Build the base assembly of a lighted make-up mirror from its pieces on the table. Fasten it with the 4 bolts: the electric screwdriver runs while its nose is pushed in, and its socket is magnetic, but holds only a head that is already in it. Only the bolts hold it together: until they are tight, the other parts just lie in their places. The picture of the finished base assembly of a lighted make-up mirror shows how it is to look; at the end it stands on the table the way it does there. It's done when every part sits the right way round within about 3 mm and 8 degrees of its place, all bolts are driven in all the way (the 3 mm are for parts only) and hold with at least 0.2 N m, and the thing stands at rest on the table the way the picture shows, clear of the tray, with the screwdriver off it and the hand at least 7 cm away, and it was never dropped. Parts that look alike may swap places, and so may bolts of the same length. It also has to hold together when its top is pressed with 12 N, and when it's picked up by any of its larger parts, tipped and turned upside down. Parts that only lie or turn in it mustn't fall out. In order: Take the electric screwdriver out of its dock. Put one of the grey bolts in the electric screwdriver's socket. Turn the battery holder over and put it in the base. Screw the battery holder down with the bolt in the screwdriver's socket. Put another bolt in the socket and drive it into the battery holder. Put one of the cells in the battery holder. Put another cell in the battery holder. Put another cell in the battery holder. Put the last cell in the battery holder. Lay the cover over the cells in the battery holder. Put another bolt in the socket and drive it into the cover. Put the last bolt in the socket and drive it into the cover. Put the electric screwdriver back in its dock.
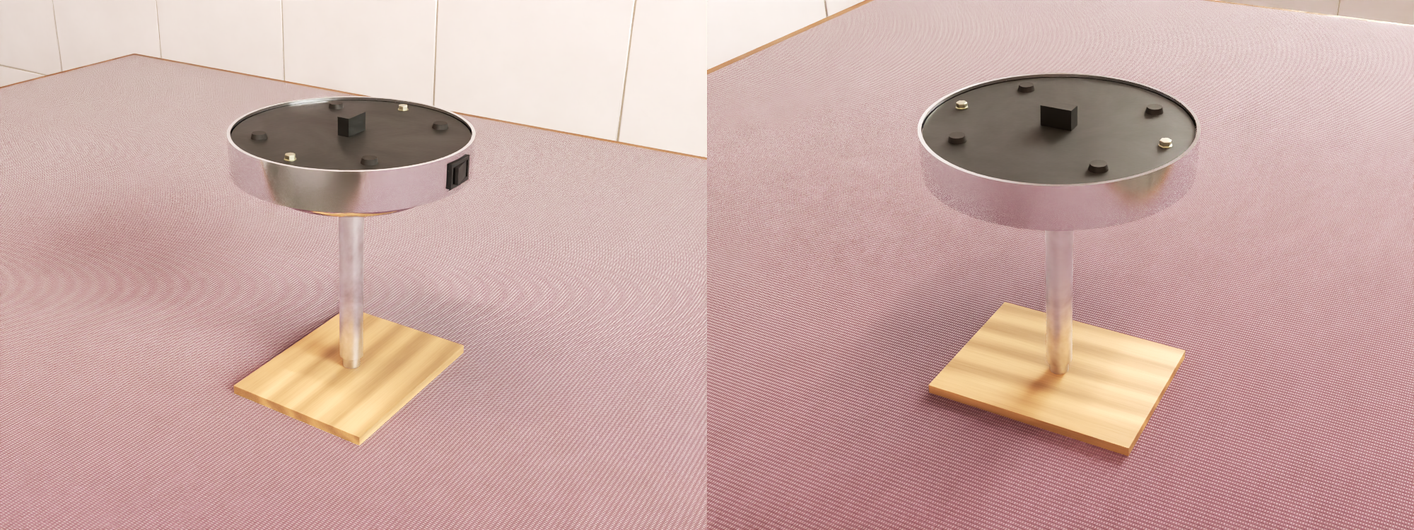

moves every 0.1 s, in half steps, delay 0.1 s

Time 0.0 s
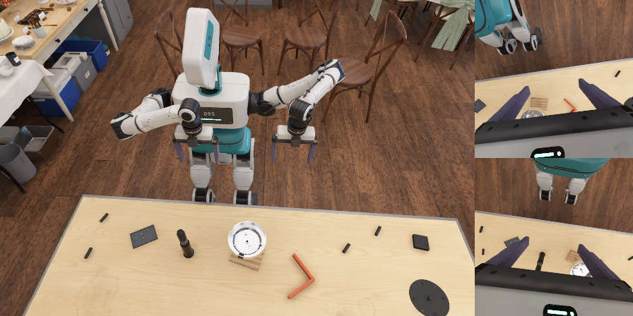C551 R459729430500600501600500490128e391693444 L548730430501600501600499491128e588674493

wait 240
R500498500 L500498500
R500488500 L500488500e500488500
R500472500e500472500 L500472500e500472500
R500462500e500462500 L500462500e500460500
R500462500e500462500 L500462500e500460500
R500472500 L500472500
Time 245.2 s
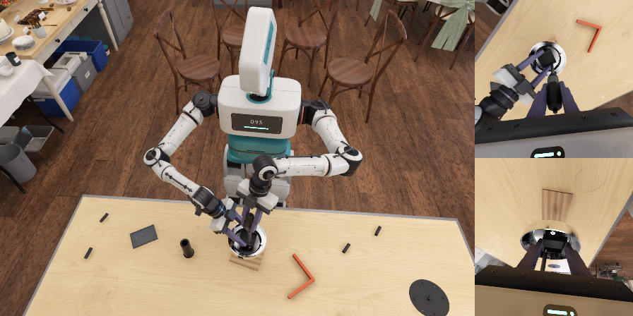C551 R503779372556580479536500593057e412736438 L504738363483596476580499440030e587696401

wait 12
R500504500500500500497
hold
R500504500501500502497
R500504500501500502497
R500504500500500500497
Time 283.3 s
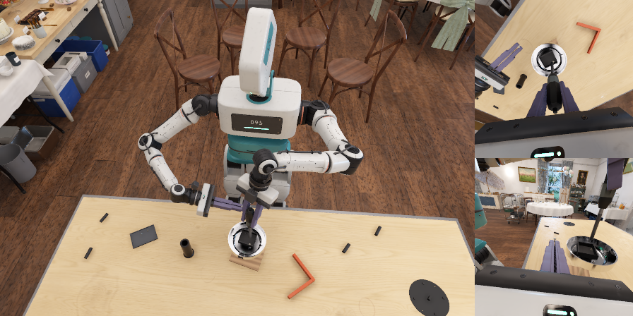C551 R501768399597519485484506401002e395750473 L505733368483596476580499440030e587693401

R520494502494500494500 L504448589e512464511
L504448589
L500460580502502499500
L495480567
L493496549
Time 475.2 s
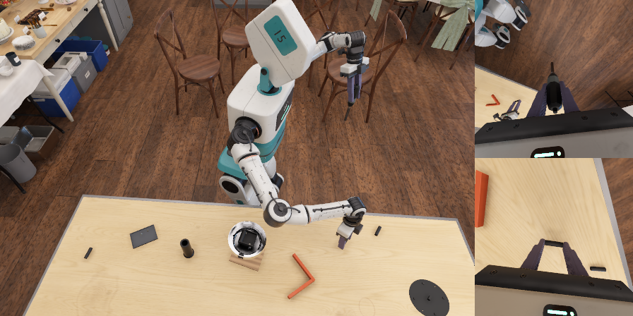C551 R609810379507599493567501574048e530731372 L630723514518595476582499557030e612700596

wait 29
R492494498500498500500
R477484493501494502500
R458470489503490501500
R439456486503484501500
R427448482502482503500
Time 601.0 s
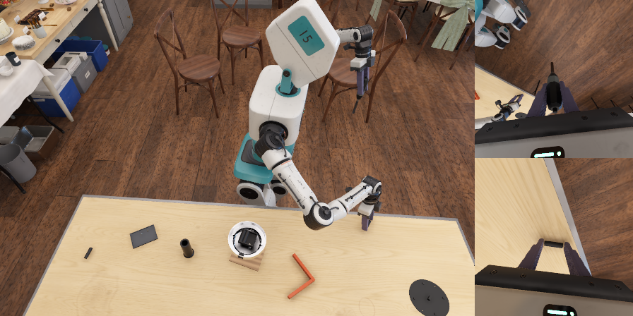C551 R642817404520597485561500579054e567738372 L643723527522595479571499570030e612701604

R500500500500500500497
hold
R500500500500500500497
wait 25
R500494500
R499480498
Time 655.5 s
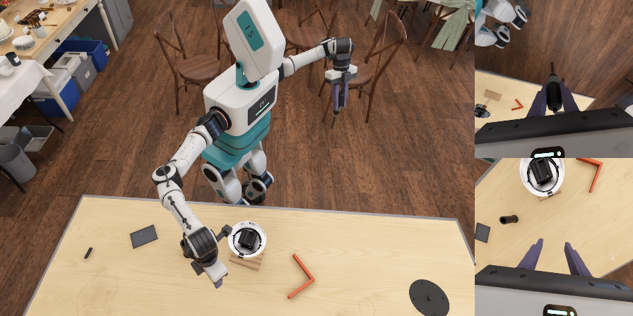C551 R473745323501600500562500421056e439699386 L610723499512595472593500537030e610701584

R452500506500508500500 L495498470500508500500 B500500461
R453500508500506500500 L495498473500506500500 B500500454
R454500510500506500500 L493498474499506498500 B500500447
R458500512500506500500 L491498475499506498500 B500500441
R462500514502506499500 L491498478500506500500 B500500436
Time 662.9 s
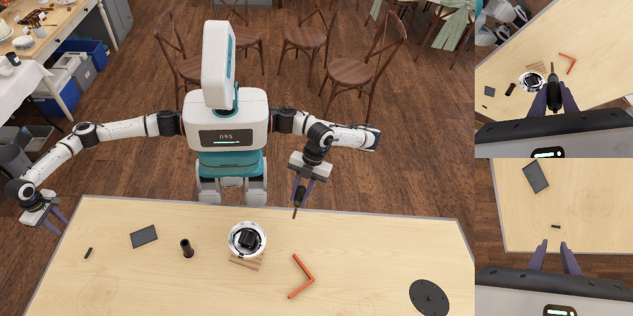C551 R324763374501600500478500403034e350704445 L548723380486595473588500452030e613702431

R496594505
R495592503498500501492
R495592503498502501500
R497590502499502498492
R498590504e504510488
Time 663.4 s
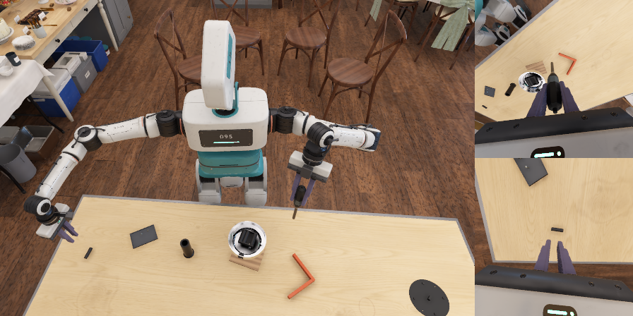C551 R323789375501600500477500403009e349710446 L548723380486595473588500452030e613702431

R499586506
R499576506
R499562503498500501491
R498546501
R498530501
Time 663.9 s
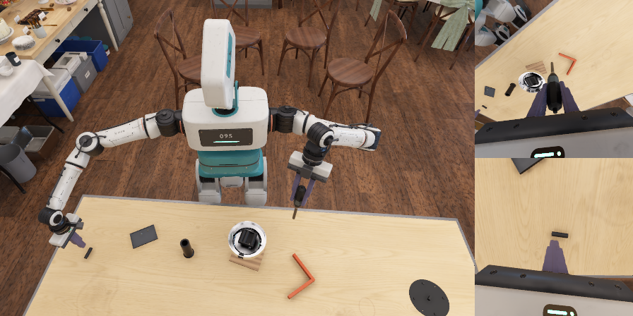C551 R323809376501600500477500403000e351714441 L548723380486595473588500452030e613701431

R498514501
hold
hold
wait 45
R502500499
R506504491
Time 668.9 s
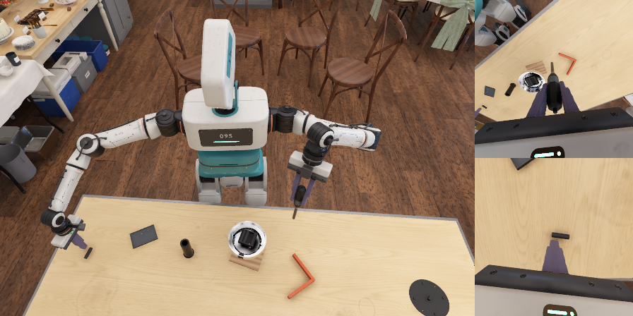C551 R323812376501600499477499403000e351715441 L548723380486595473588500452030e613701431

R512510481
R511512479
R511510484
R505510490501500502500
R501510494
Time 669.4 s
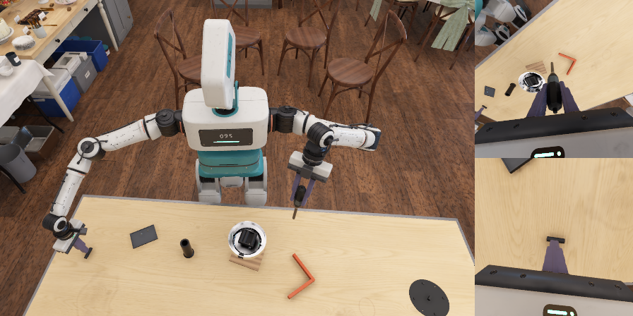C551 R325814373501600499477500403000e353716437 L548723380486595473588500452030e613701431

R498508501
hold
hold
hold
hold
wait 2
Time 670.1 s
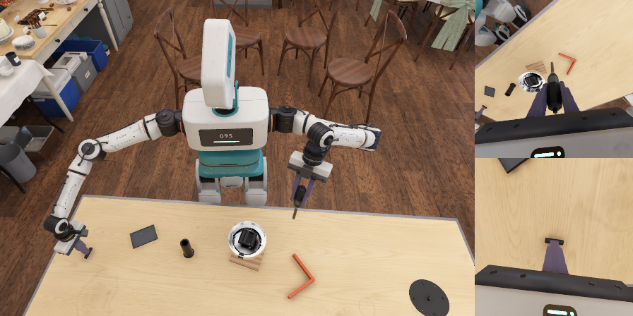C551 R326816372501600499477500403000e353717435 L548723380486595473588500452030e613701431

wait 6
R504502500
R512502497
R518502496e501492497
R518504496 Le498504497
R518504496e501496497
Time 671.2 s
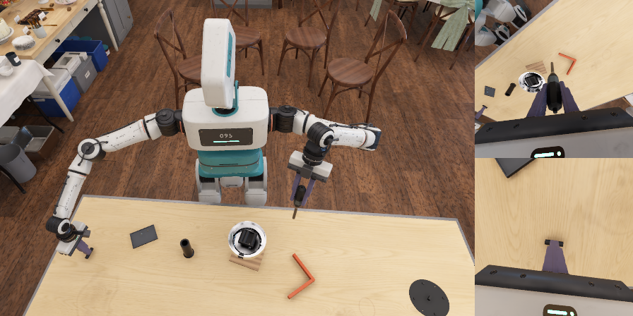C551 R328816371501600500477500403000e353716435 L548723380486595473588500452030e613701431

R517502494 Le499504498
R514496496e500494500
R506488499 Le499504498
R494486506e495488508
R479490520
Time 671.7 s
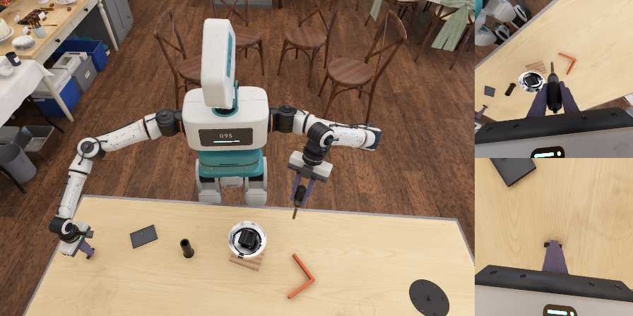C551 R332814370501600500477500403000e353716436 L548724380486595473588500452030e613701431

R475490520
R476498522
R485498514
R494498506
hold
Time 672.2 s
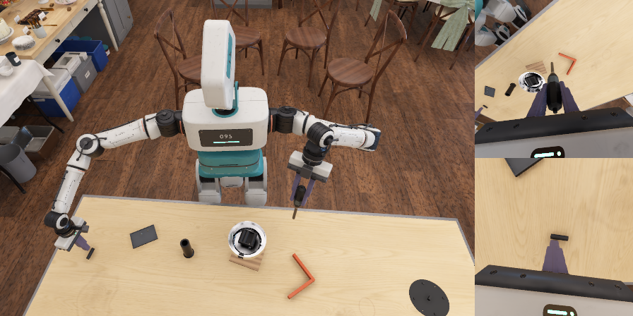C551 R326813375501600500477500403000e351714440 L548723380486595473588500452030e613701431

hold
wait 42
R504506491
R508514479
R508516479
R503514489
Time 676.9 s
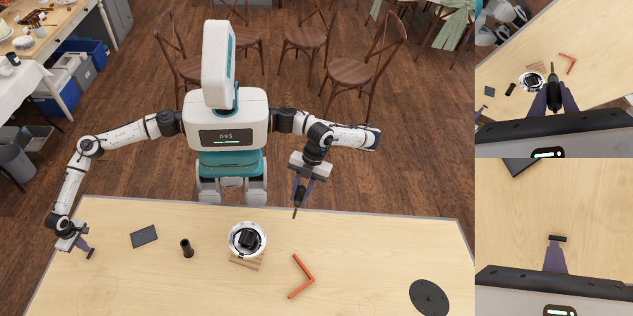C551 R327814373501600500477500403000e352715437 L548723380486595473588500452030e613701431

R507510496
R515504498
R520504497
R520504497
R520504497
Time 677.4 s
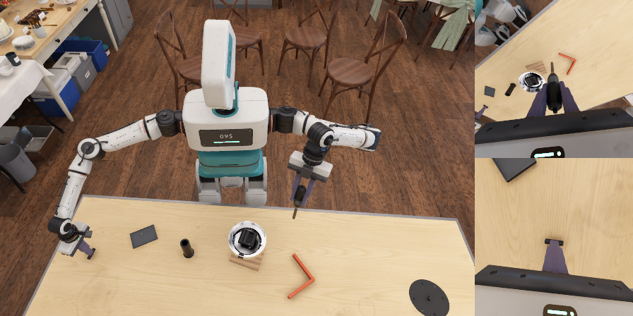C551 R330816371501600500477500403000e353716435 L548723380486595473588500452030e613701431

R520504497
R520504497
R517504497
R513496499
R506486501
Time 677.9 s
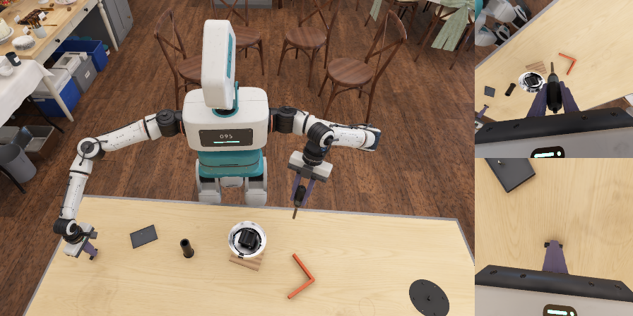C551 R335816370500600500477500403000e353715436 L548723380486595473588500452030e613701431

R489484509
R475490520
R470496523
R474498519
R485498510
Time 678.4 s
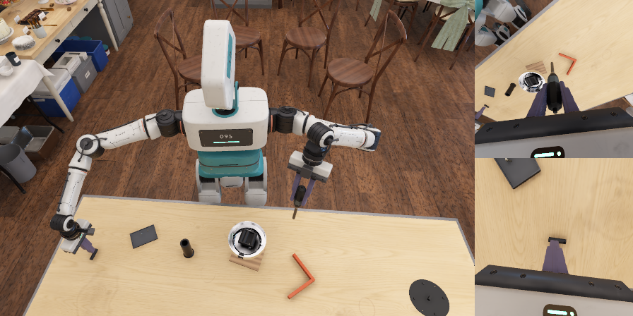C551 R332813373501600500477500403000e351714439 L548723380486595473588500452030e613701431

R493498504
hold
hold
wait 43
R502502499
R505506490
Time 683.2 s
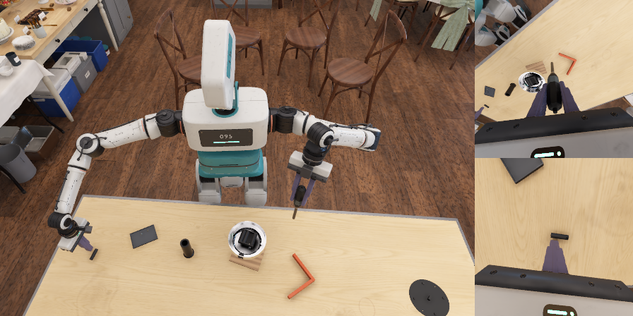C551 R330813374501600500477500403000e351714440 L548723380486595473588500452030e613701431

R511512479
R509516480
R507514489499500498500
R508508495
R514502496
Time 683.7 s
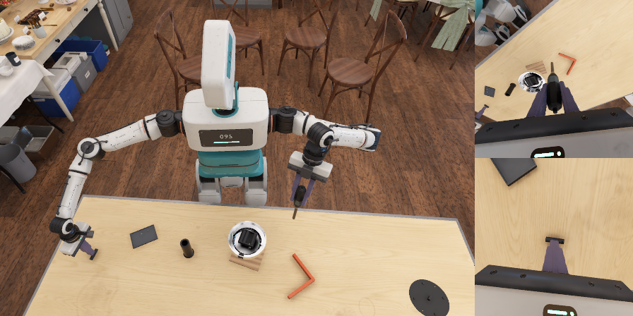C551 R332816371501600500477500403000e353716436 L548723380486595473588500452030e613701431

R517502494
R520504495e503492493
R522504493 Le499502498
R522504493e500496496
R520504497
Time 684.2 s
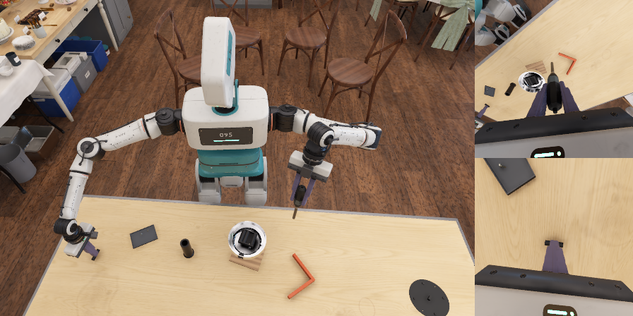C551 R337816369501600499477500403000e353715436 L548723380486595473588500452030e614701432

R518502496
R511494498
R503484501502500499537
R487482510
R476488518500500500540
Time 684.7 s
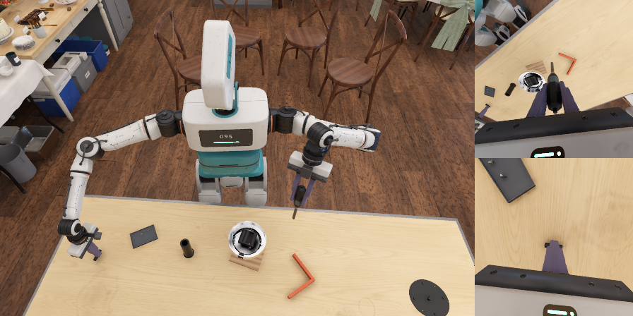C551 R340814369501600500477500403000e353714436 L548723380486595473588500452030e613702431

R473496521500498500540
R476498518500500500540
R486500511500500500522
hold
R498500501
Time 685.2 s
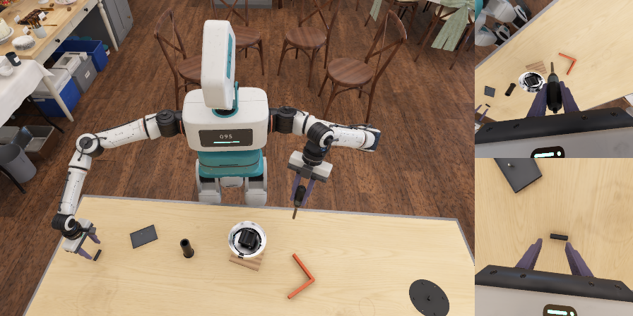C551 R335812373502600500477500403060e351714440 L548723380486595473588500452030e613702431

hold
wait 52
R503502498499500503500
R508504490502500511500
R514504484503500517500
R517504482504500518500
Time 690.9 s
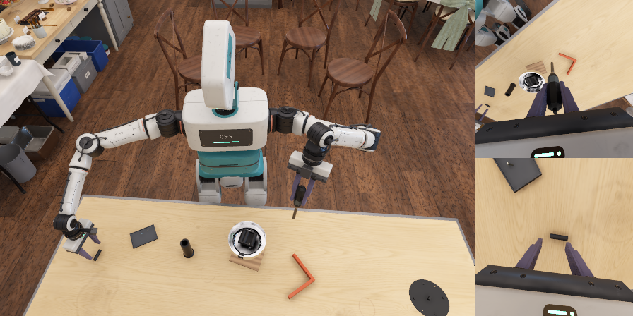C551 R335813372498600500477500403060e351713439 L548723380486595473588500452030e613702431

R515506486504500518500
R509508492503500512500
R505510497
R502512499
R500510500
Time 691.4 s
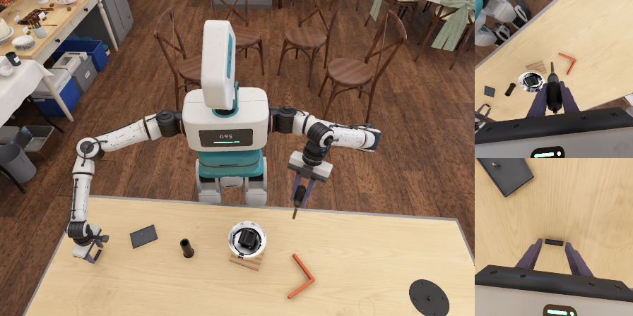C551 R338815369485599503477500403060e353714434 L548723380486595473588500452030e613702431

hold
R500502500
hold
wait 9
R500500500501500502497
hold
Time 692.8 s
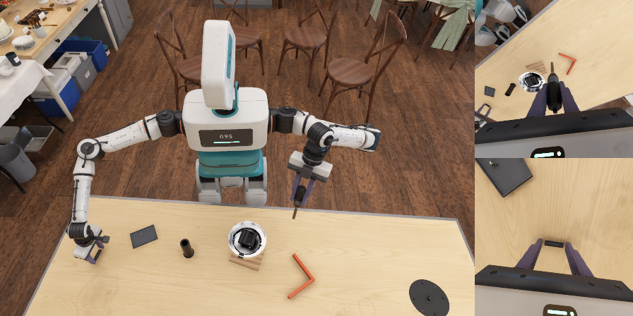C551 R338816369486599503477500403060e354714433 L548723380486595473588500452030e613702431

hold
hold
R498500501500500500497
hold
R500500500500500500497
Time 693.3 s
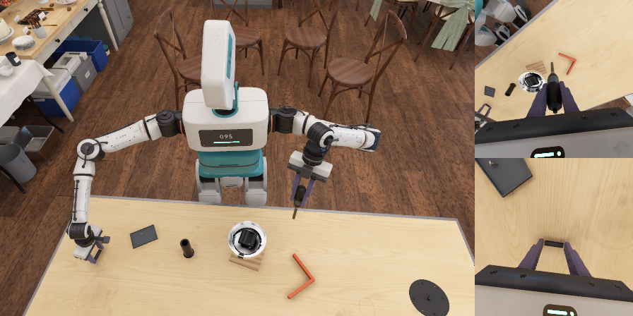C551 R338816369485599504477500403054e354714433 L548723380486595473588500452030e613702431

hold
R500500500500500500497
hold
R500500500499500498497
hold
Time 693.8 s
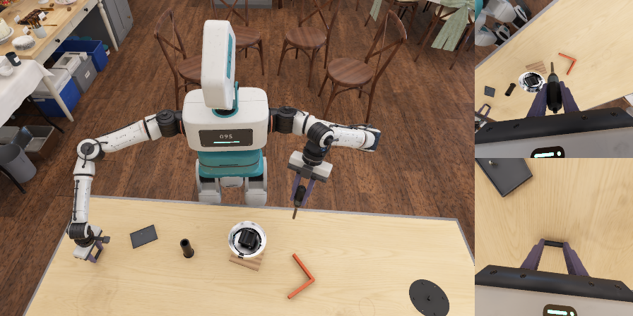C551 R338816369485599504477500403049e354714433 L548723380486595473588500452030e613702431

hold
hold
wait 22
R501496502
R501480502
R498470501
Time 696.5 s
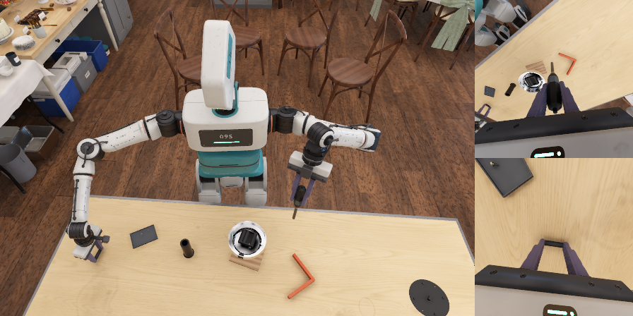C551 R339816369486599503477500403048e354714434 L548723380486595473588500452030e613702431

R498472501
R500480500
R500488500
hold
hold
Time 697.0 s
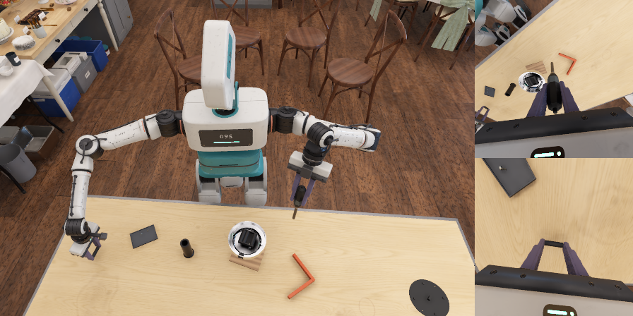C551 R338810369485599503477500403048e353712436 L548723380486595473588500452030e613702431

hold
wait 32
R506498499500494500500
R521492499500478500500
R537486498500460500500
R552482501500444500500e492488521
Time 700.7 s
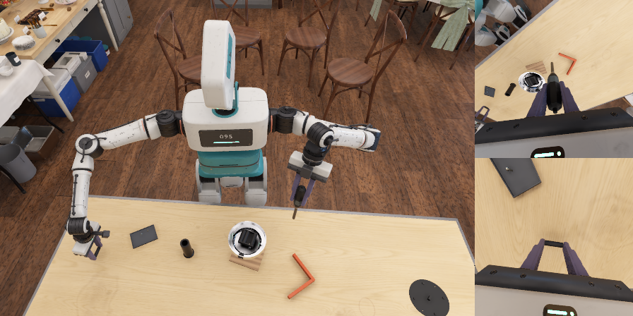C551 R342809369485599502489500401048e352712437 L548723380486595473588500452030e613702431

R561480500501436497500
R564480498501432497500
R564480498501432497500
R563476496501432497500
R563476496502434499500
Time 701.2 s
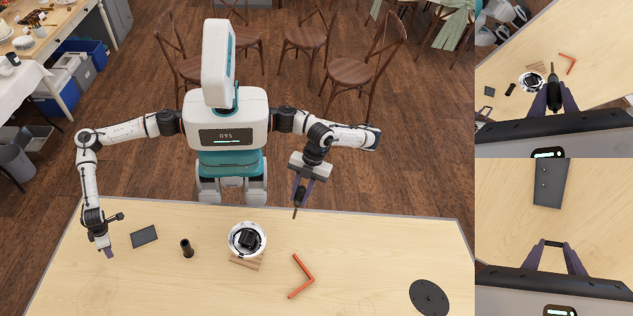C551 R359803369488599493549500413048e350710442 L548723380486595473588500452030e613701431

R564478498502432499500
R564480498503432498500
R564478498503432498500
R566480497502432499500e504488488
R566482497502432499500 Le498504497
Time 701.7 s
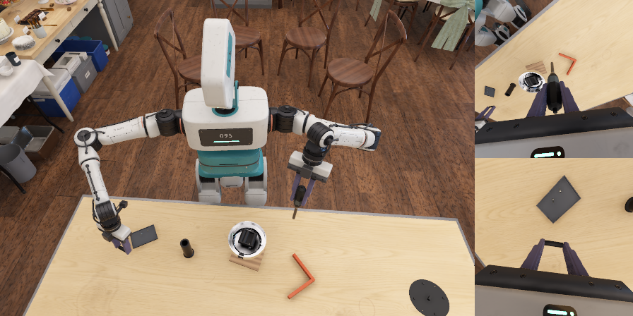C551 R377797368495599490592501460048e350709442 L548723380486595473588500452030e613701431

R566484499502432499500e507490481
R565482502503432498500 Le498504497
R565476502502432499500e510484478
R563478506503434501500
R565474502502432499500
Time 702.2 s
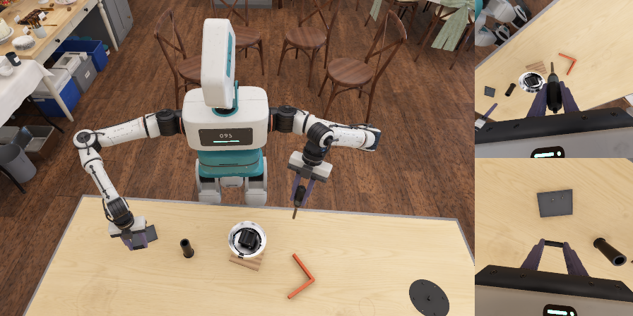C551 R394791369502600491597500524048e352707438 L548723380486595473588500452030e613701431

R565480502502432499500
R565480502503432501500e518486465
R564480505501432502500
R563478503501432502500
R565476502501432502500
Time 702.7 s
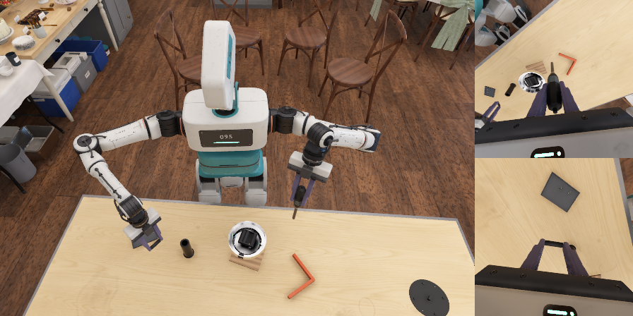C551 R412786370506600495563500578048e356704429 L548723380486595473588500452030e613702431

R564478505501434502500e530482458
R564480505502434499500
R563478503500432500500
R563478503500432500500
R565478502501432502500e544484456
